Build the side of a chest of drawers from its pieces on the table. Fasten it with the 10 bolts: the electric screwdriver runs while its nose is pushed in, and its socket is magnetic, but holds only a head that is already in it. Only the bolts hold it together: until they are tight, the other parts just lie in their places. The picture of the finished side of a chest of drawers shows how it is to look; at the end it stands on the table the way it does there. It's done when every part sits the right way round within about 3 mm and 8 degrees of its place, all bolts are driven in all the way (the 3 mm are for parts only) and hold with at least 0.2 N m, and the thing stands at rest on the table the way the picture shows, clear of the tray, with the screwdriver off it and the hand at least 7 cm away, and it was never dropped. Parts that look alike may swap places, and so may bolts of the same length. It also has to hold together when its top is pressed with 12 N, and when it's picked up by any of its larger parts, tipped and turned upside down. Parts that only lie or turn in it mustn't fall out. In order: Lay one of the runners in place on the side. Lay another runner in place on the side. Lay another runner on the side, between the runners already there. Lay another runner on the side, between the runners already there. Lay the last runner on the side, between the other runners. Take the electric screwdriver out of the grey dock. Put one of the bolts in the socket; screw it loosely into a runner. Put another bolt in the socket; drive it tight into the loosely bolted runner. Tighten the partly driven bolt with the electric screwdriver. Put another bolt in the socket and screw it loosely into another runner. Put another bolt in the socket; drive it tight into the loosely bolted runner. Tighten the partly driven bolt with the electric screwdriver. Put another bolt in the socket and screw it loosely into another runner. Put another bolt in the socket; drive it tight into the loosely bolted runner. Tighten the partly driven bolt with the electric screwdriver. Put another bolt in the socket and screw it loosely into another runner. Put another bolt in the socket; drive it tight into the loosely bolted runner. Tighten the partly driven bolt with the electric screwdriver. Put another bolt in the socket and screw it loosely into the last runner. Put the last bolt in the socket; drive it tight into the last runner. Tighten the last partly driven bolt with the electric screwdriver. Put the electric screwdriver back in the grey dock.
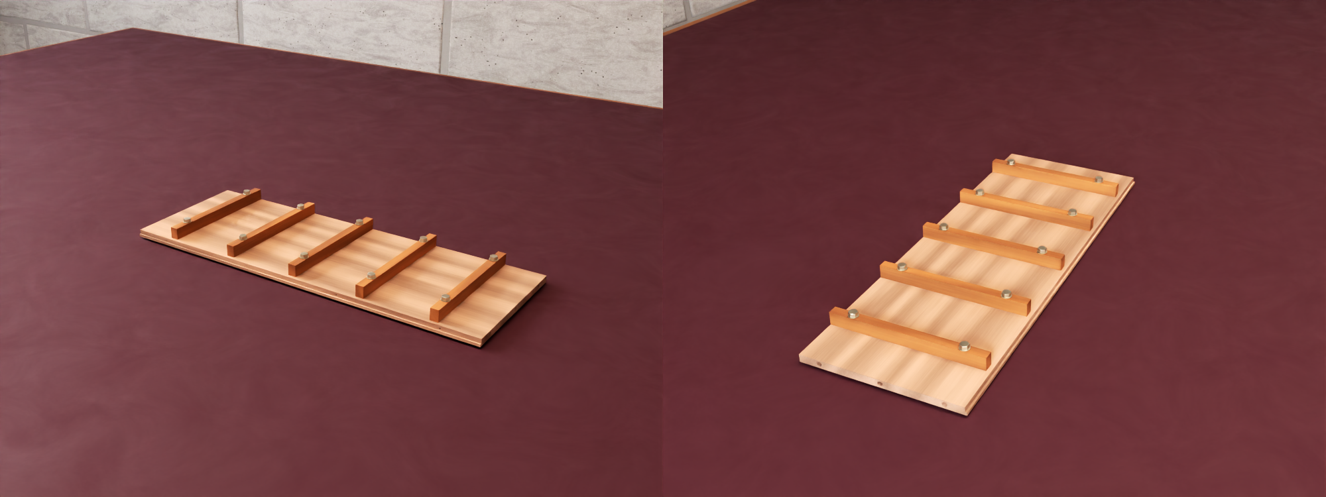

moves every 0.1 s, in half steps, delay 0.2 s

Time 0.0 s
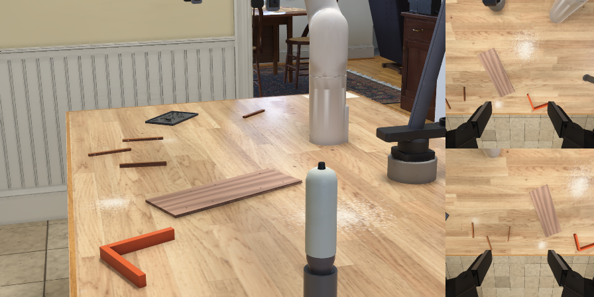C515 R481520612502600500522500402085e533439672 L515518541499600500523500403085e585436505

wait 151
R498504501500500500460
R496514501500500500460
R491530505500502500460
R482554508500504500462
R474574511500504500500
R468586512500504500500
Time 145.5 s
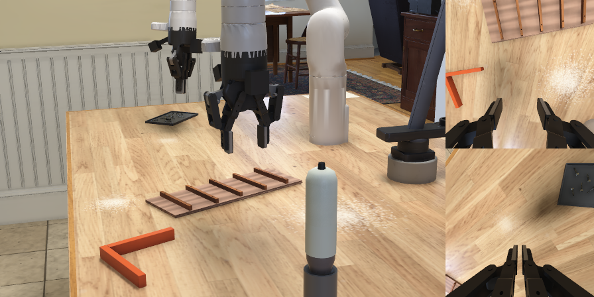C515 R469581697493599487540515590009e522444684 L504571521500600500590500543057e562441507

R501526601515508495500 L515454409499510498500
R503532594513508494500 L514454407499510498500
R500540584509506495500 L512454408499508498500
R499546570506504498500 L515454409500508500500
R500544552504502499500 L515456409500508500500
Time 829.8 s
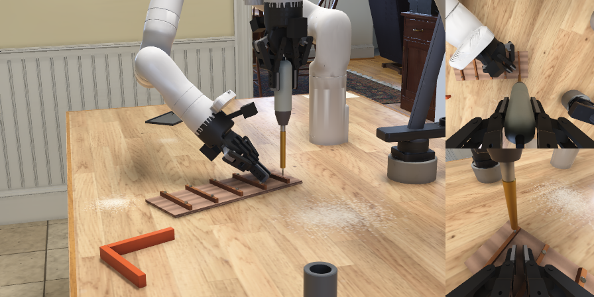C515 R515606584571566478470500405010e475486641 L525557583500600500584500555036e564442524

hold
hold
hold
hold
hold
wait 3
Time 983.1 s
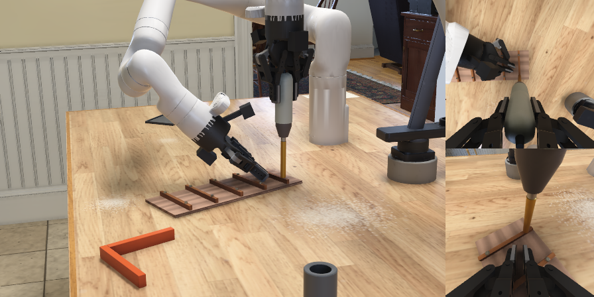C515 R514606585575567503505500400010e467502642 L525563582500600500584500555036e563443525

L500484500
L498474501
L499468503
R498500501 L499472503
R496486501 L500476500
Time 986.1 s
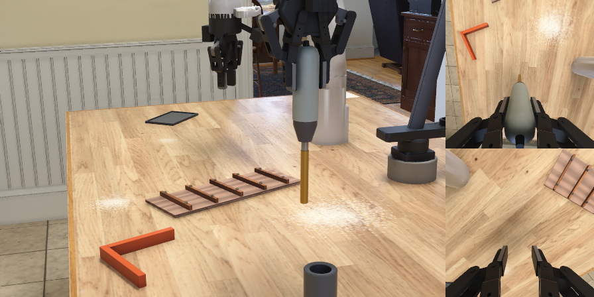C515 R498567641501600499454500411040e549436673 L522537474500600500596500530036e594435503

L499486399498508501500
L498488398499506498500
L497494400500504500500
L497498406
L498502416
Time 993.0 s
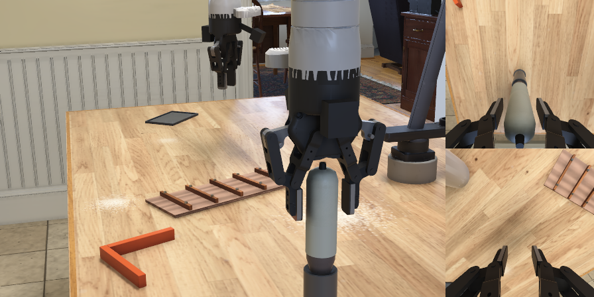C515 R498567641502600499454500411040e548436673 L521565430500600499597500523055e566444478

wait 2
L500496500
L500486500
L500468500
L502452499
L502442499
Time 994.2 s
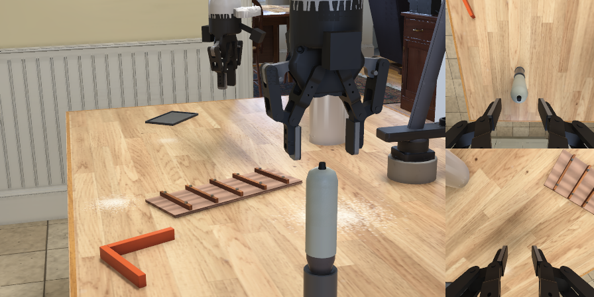C515 R498567641502600499454500411040e548436673 L522546430500600499597500523060e572441484

L500468500
L500480500
L500490500
hold
hold
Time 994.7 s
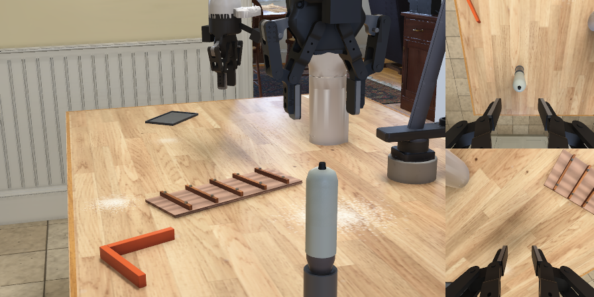C515 R498567641502600499454500411040e548436673 L522537430500600499597500523060e575440485

hold
hold
hold
hold
hold
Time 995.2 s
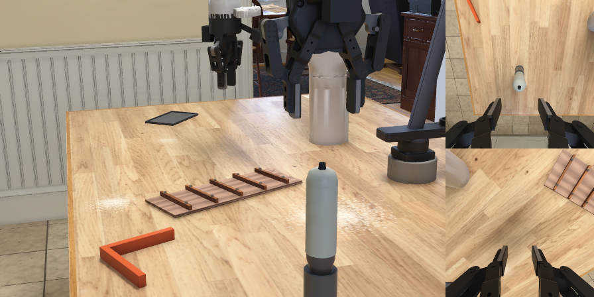C515 R498567641502600499454500411040e548436673 L522537430500600499597500523060e575440485

hold
hold
hold
hold
hold
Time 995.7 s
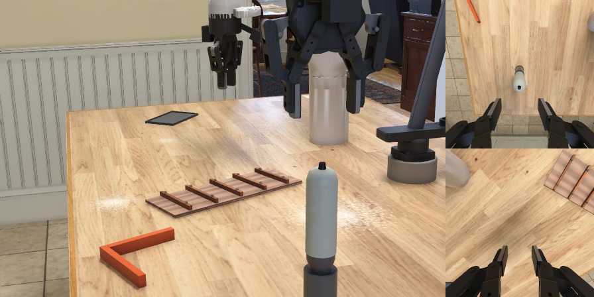C515 R498567641502600499454500411040e548436673 L522537430500600499597500523060e575440485

done
